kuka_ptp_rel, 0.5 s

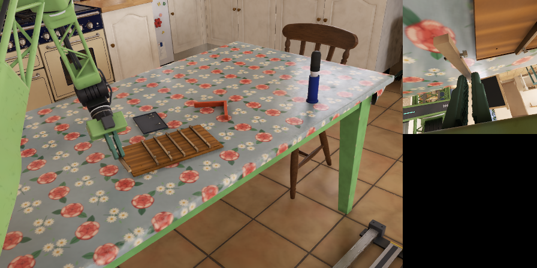R joints -7 51 105 -22 67 -13, 713 -7 52, -58 -42 -70, 59 -81 0, 8. Torso joints 609. Base. Camera -150 -360 633, 86 10 -50, 8 -99 -7

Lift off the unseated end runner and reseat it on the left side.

PTP_REL {A1 -6.04, A2 -2.77, A3 12.96, A4 -3.36, A5 -9.64, A6 4.71}
GRIP(0.0)
